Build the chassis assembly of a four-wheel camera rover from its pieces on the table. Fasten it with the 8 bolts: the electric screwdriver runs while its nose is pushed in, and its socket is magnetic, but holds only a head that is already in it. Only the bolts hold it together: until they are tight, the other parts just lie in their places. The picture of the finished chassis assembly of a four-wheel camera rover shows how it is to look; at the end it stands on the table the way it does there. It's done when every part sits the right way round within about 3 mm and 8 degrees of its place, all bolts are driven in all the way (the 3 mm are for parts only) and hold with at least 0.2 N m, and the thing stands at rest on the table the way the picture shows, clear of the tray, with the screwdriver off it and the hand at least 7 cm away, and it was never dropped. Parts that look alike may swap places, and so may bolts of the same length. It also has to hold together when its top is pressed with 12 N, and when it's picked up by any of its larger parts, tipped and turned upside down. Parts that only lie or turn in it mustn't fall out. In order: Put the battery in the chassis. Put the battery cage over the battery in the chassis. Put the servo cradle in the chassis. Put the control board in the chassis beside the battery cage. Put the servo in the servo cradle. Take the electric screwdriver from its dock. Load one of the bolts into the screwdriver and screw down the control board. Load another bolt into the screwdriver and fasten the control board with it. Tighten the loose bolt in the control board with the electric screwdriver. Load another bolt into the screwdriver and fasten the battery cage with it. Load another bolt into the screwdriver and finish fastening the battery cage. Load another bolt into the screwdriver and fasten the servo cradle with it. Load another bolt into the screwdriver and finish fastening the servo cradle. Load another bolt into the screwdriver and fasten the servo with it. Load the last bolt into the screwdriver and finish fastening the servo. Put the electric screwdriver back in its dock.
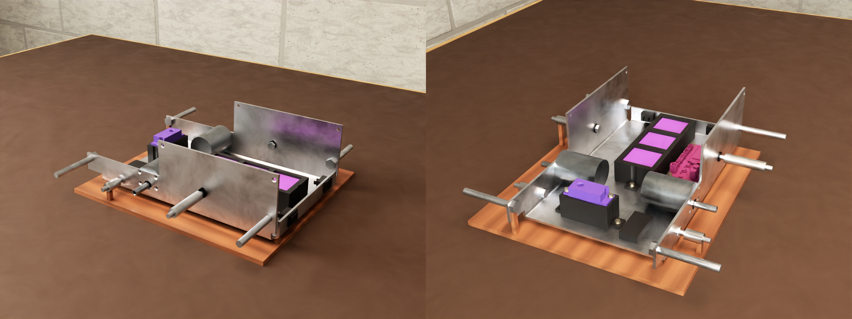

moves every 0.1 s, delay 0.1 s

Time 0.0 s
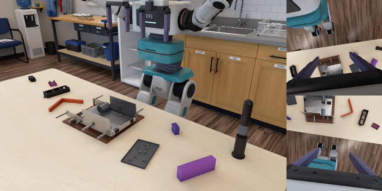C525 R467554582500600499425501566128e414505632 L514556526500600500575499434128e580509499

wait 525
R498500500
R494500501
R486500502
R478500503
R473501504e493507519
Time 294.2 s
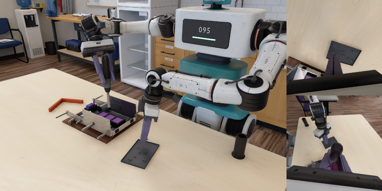C525 R467585464532576444413501451029e463549574 L500635438483598508514510401002e578569400

L503492496515479495500
L503493496515478494500
R504497497499500499500 L503494495515478493500e508502496
R509495493498500499500 L503494495515478492500
R518494486496499498500 L503493495514478491500
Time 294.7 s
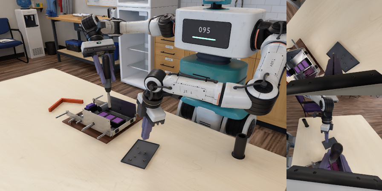C525 R470584462533575442413501451029e463550574 L502631435488595530555531422002e582571398

R526493480494498496500 L503494495514478490500
R533492475492497495500 L503493494514479489500
R538492471491497494500 L503493494514479487500
R541494469490497494500 L503492495514480486500
R541496469490498494500 L503492495513480486500
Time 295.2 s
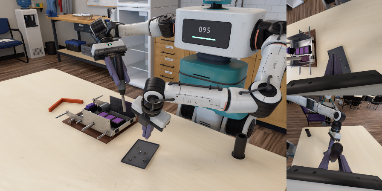C525 R487581449542563435415501447029e460555567 L504628433493587548584531456002e583573398

R537495472490498494500e496511483 L504492494512481485500
R531494477492498495500 L504492494512481484500
R521495483494498497500 L503491494513482483500
R513497489496499498500 L503491494512483482500
R506499495 L503492495511484482500
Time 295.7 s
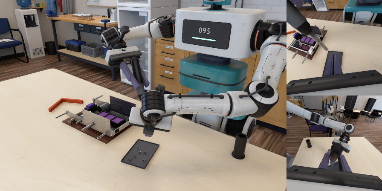C525 R502579437549550428417501444029e459560559 L506623430499574568600504497002e580573399

R502499499 L502492495510486483500
L501491496508489486500
L500489499505492490500e494492501
L500489501503496495500
L499490502501499498500
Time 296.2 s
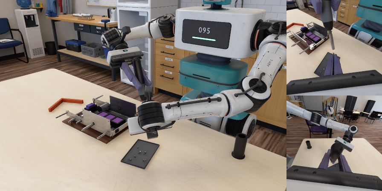C525 R502578437549550428417501444029e459560559 L507618429501566575598484512002e577570401

L499493502
L499495502500500500500
L499497500
hold
hold
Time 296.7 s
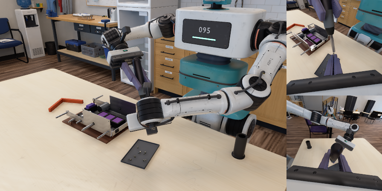C525 R502579437549550428417501444029e459560559 L506615429501565576598484512002e576569401

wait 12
L501499500
L501498501500501499500
L500497501
L500496501499501499500
L501497501
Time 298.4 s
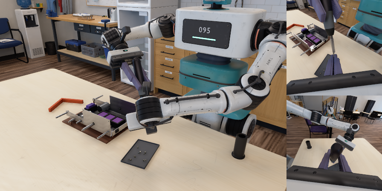C525 R502579437549550428417501444029e459560559 L506614430503565576598483512002e575568401

L501497501
hold
L500498500
L499497501
hold
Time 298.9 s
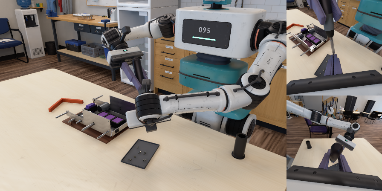C525 R502578437549550428417501444029e459560559 L507613430503566575598482511002e575568401

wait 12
L500498501
hold
L500498501
hold
L500498502
hold
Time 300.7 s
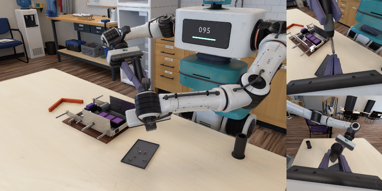C525 R502578437549550428417501444029e459560559 L506613430503566575598482511002e576568401

hold
L500499500
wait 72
L500500501500500500515
L500500501500500500508
hold
